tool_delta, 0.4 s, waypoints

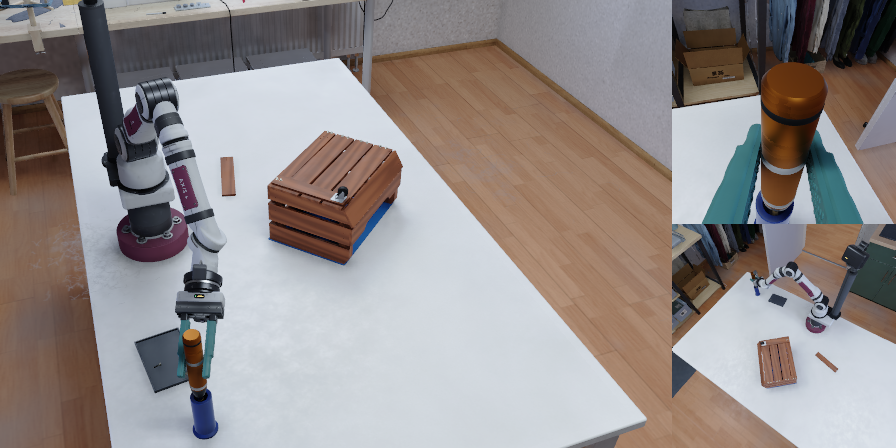R -227 964 836, -1 47 -88, -100 0 1, 31. Camera 1144, 1 61 79, 100 -2 0

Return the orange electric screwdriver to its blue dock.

R494498504500500500470
